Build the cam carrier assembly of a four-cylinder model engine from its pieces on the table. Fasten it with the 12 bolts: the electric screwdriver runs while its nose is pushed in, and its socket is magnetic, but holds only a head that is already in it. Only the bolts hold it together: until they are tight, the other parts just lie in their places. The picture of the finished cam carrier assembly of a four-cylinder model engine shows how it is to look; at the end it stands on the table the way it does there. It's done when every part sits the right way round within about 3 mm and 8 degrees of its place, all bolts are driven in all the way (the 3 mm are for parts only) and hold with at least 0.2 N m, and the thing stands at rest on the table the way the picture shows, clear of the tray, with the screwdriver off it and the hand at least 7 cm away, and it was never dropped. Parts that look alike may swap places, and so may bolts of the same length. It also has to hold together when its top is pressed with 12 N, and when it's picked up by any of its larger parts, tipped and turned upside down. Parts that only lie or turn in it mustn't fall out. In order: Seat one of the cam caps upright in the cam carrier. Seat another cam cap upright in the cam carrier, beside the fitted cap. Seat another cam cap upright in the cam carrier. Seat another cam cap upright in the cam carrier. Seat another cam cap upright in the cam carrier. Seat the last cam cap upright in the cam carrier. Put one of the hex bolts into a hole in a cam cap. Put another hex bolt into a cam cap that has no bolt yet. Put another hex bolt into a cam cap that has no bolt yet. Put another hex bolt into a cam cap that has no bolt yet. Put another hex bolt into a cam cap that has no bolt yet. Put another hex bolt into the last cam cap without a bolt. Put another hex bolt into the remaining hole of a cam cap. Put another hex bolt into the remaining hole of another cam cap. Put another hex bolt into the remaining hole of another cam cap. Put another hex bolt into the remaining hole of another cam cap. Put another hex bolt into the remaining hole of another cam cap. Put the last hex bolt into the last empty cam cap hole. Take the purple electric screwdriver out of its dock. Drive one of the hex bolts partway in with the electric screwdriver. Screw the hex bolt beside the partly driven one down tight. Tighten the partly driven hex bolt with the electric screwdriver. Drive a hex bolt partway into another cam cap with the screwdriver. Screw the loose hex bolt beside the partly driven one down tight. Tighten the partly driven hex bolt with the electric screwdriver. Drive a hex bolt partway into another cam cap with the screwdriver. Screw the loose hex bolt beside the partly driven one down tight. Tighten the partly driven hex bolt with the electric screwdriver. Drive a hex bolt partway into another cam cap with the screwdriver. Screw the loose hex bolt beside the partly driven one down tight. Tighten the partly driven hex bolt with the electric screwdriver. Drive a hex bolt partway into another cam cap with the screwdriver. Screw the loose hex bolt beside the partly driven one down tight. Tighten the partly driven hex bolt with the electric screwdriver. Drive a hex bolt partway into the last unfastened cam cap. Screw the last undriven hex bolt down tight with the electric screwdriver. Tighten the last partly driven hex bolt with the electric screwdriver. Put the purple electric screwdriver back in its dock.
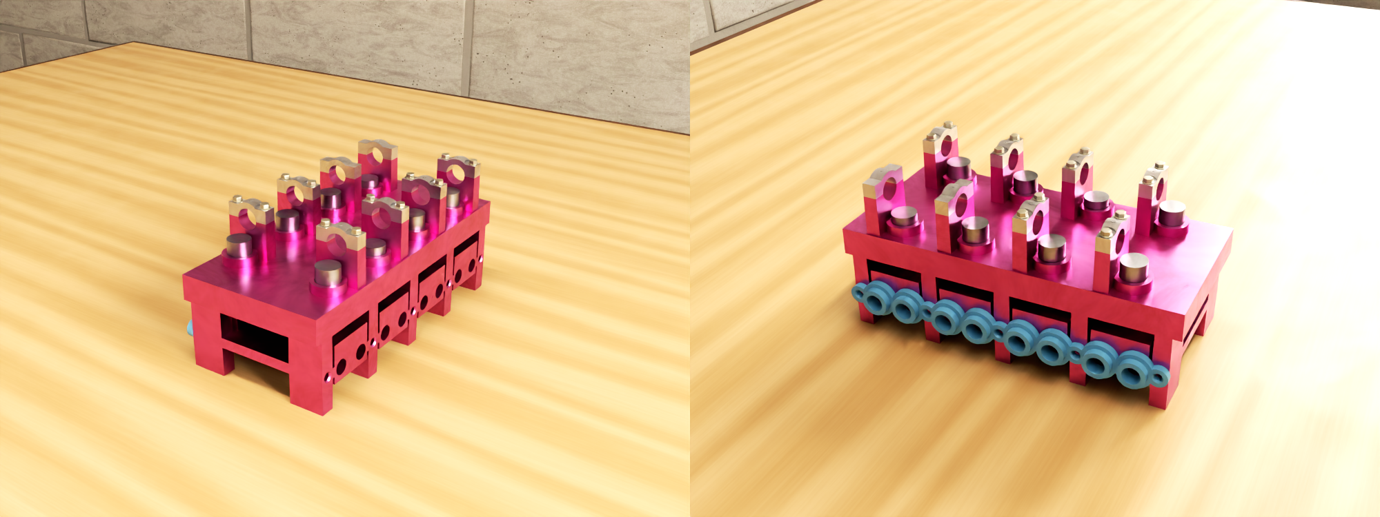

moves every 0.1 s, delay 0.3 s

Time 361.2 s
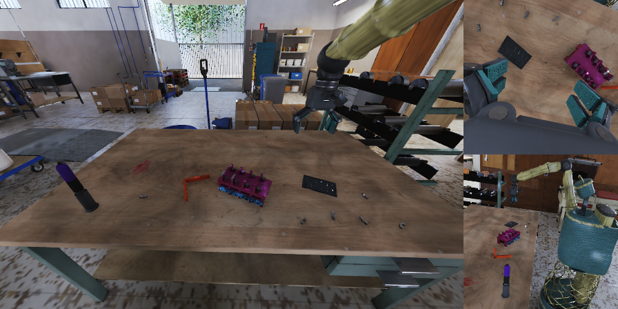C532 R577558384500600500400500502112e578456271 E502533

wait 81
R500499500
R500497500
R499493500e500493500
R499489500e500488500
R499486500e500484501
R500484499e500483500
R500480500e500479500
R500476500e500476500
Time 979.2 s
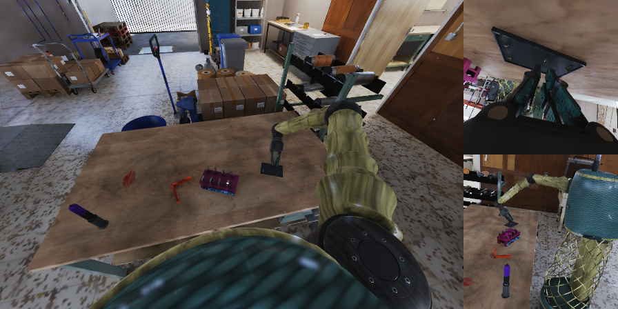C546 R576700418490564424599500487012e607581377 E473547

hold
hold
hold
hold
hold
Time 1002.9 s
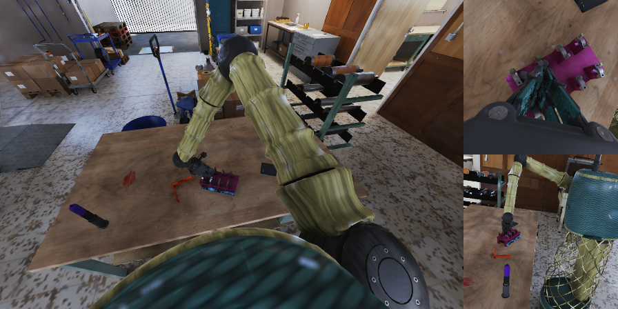C546 R471685388546584528552500415007e508534377 E473547

hold
hold
hold
R500500499500500500500
hold
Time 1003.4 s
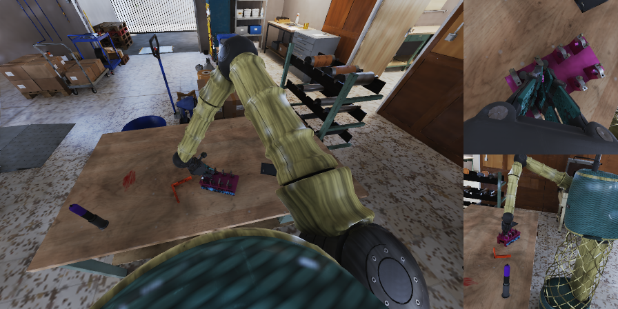C546 R471685388546584528552500415006e508534377 E473547

hold
R500500500
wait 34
R500500500500500500505
hold
hold
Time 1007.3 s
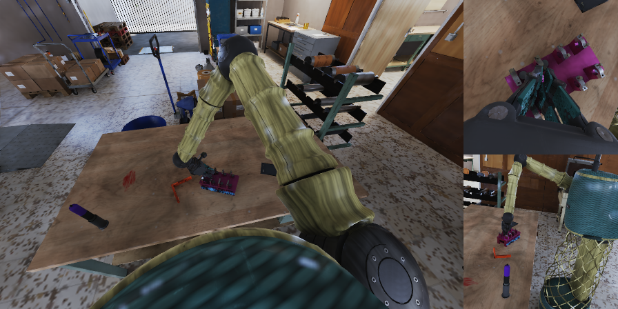C546 R471685388546584528552500415006e508534377 E473547

hold
R500500499
hold
hold
hold
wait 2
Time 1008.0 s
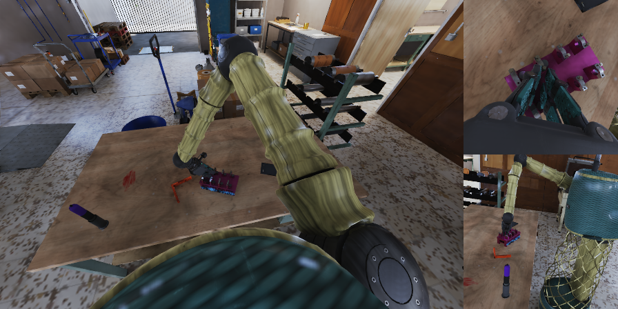C546 R471685388546584528552500415012e508534377 E473547

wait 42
R500498500
R500496500
R500492500
R500488500
R504484501499499502500
R510481503498497504500e528482502
R520480507496496507503
R530482510492494511503
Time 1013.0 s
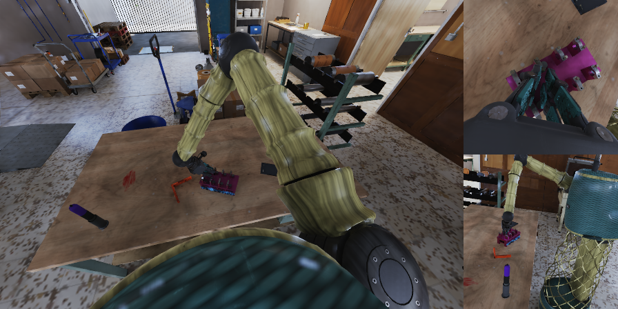C546 R471681388545585528552500415012e510529376 E473547

R539486513489492514503e574475503
R547489515487490516496e568467494
R550491516486489517500e563469489
R548494516486490516500e567482491
R546499515486491515500e575501495
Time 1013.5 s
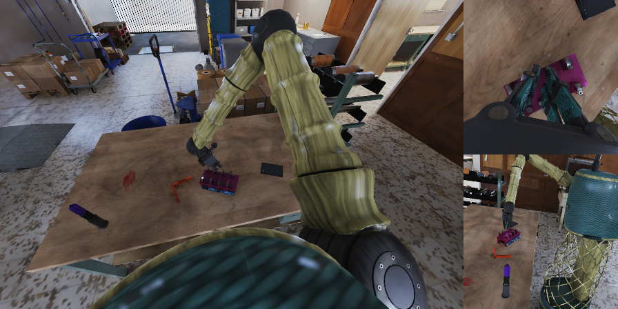C546 R486672393526594520561500421015e541516377 E473547

R543505516486491513500e579518499
R541510516486491512500e578532500
R538514515486491511500e570540500
R535516513486491511500e563546498
R535518513486491510500
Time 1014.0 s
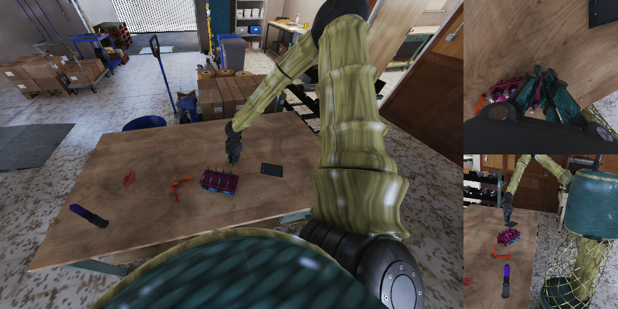C546 R510672402497600497575500433010e581519375 E473547

R539522515484490511500
R544524518482489512500
R546525518481489511500
R544524518481490510500
R540524517482490509500
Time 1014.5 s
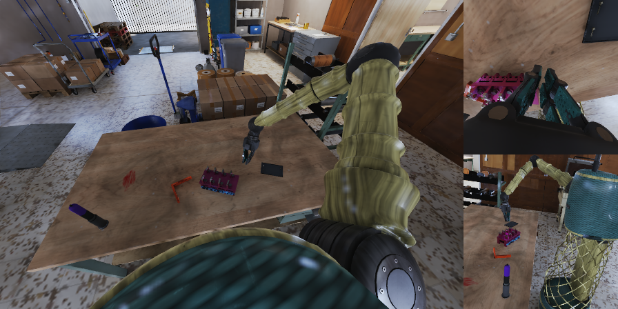C546 R531681410480592467585500447010e610548373 E473547

R536524516484491507500
R529522514486492505500
R521519511489493504500
R512514507493495502500
R505509503
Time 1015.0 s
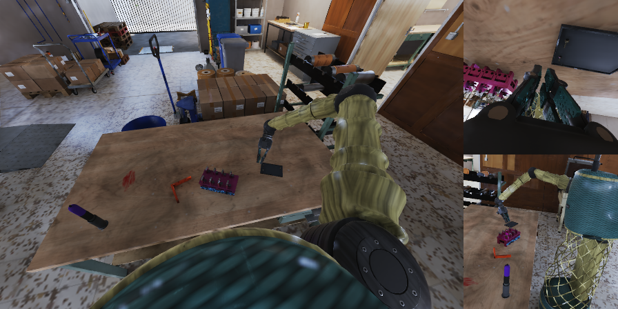C547 R553694419474572435593500463010e605572378 E473547

R501505500499499500500
hold
hold
R499499500
hold
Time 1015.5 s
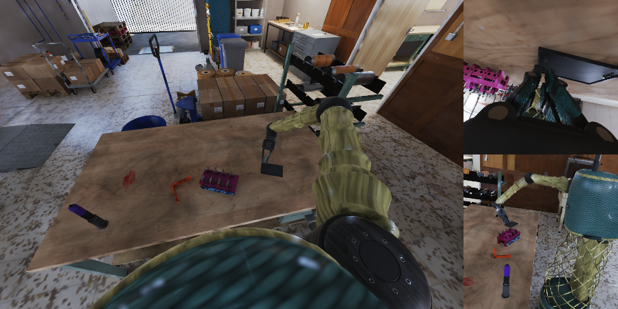C546 R559700422475564427595500468010e600580381 E473547

hold
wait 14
R500500500
R500502500501500502500
R500504500501500503500
R501504499501500504500
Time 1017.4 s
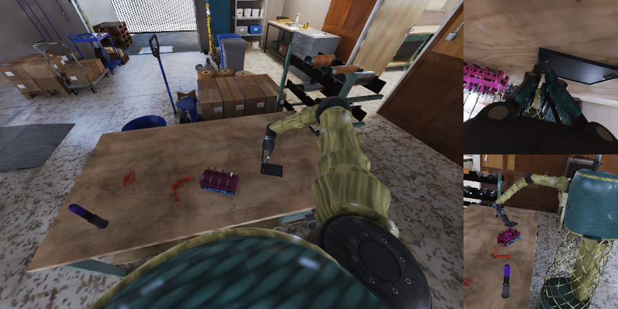C546 R559700422476564427595500468010e600580381 E473547

R501504499502500504500
R501503499502500503500
R500501499501500503500
R500501499501500503500
R500502499
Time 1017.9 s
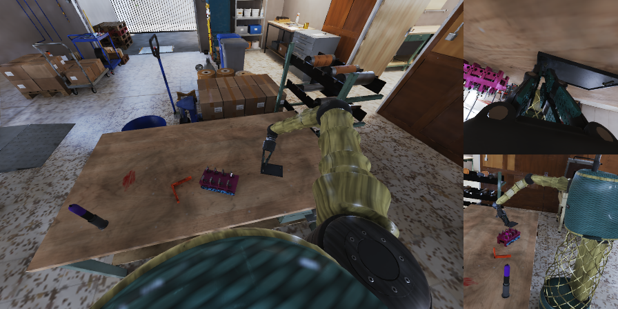C546 R560702422472564429595507469010e601582380 E473547

R500501499500500501500
R499500500
hold
R499499499
hold
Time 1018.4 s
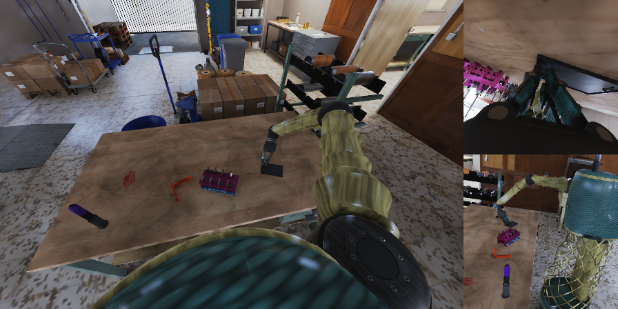C546 R560703422470564429594510469010e602583380 E473547

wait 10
R500499499
R501499499
R502499499
R502499499
hold
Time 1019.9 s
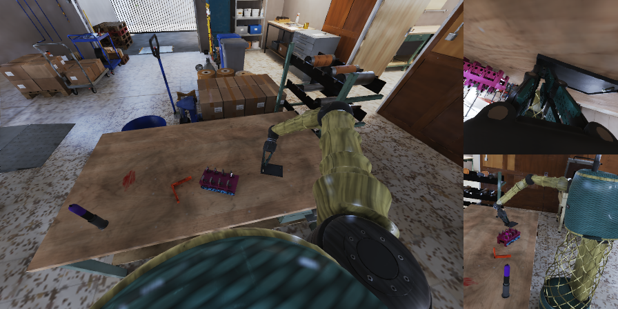C546 R560703422470564429594510469010e602583380 E473547

R501499499
R501500499500500498500
R501500499499500497500
R499499500499500496500
R498499500499500495500
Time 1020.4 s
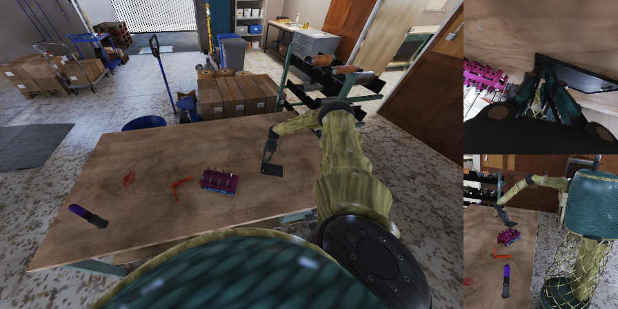C546 R561703422470564429594510469010e603582379 E473547

R497499500498500494500
R498500500498500495500
hold
R500500499
R500500499
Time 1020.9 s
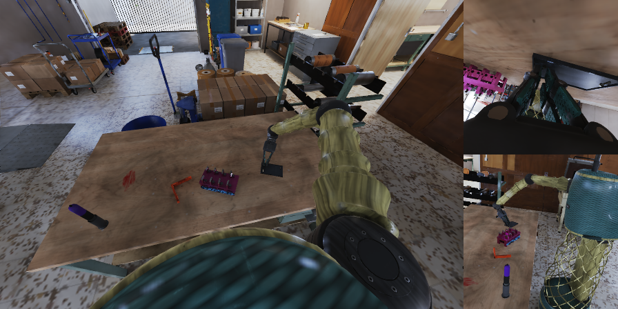C546 R561703422475564428595501468010e599582381 E473547

R499500499
R499500499
R499500499
R500501499
hold
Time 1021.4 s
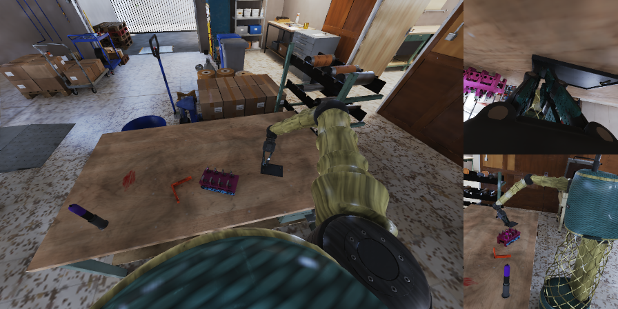C546 R560704422476564427595500468010e599582381 E473547

R499499500
hold
hold
R500499499
hold
hold
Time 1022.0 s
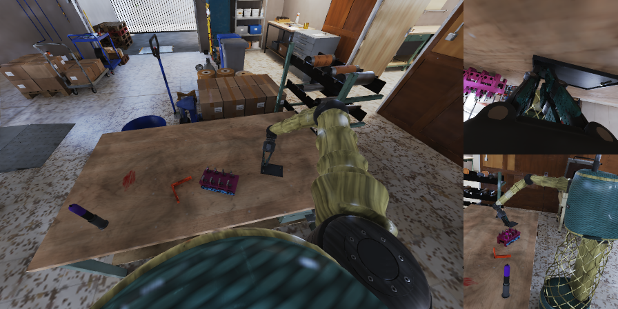C546 R560704422476564427595500468010e599582381 E473547

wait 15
R499500499500500500497
hold
hold
R500499500
R500499500500500500497
hold
hold
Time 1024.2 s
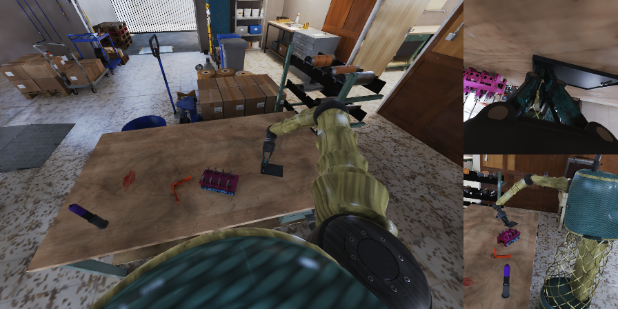C546 R560704422476564427595500468007e599582381 E473547

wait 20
R499497499
R498494499
R494489497502501499500
R488483495505502498500
R478477492509504497500
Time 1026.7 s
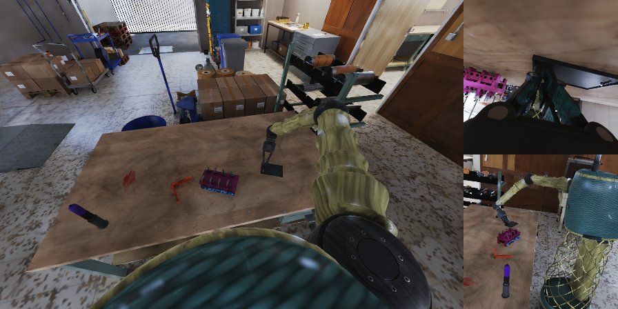C546 R560703422476564427595500468006e599581381 E473547

R469474489512506495500
R460474486515508493500
R453474484517509492500
R450472482518510491500
R449471482518510490500
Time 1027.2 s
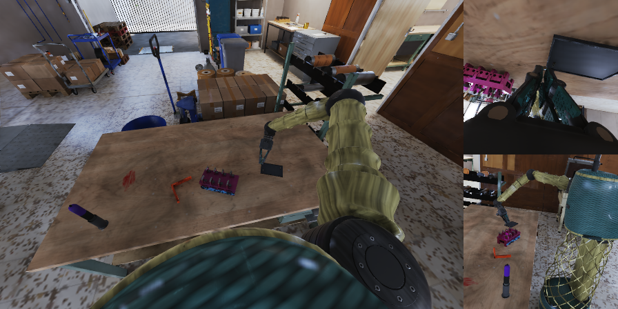C546 R549693418475576439592499462006e607563377 E473547

R449473482518510490500e471445500
R449475482517510489500e457445502
R451477483516509489500e453453503
R452477485515509488500e452462503
R453479486514510488500e451472504
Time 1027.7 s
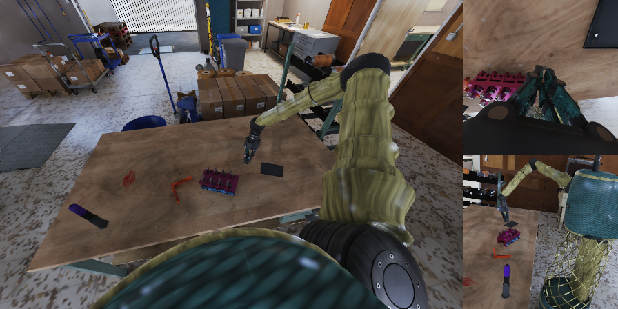C546 R523679409483594472584499445006e597535376 E473547

R452482486514510487500e448481505
R452488485513509487500e449494507
R453494485513509487500e451507510
R455499486512509488500e445510510
R456505487511509488500e429506506
